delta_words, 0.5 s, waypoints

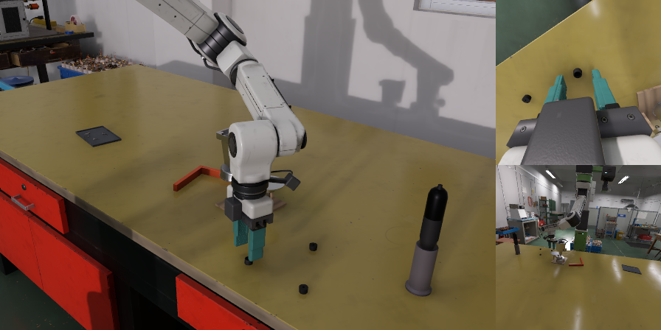R 10 546 780, -1 100 0, -52 -1 86, 46. Base. Camera 1346, 1 43 90, 100 -2 0

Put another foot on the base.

R right 1 down 24 near 1 close 18
